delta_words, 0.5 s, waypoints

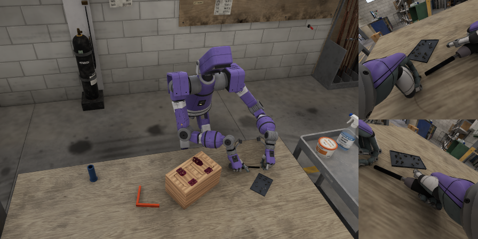R 424 1395 1145, 13 99 4, 29 0 -96, 0, tips 64 96 79, 21 32 77, 6 27 61, -11 25 62. L 596 1391 1176, -26 96 -8, -19 2 98, 0, tips 18 -41 105, 19 -55 107, 7 -44 63, -10 -43 56. Base. Camera 1386, 2 64 77, 100 -3 0

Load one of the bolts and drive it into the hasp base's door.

Rt501499501i500499496m499502498r500503495 L down 1t500496498i501503498r500500500 B500500500
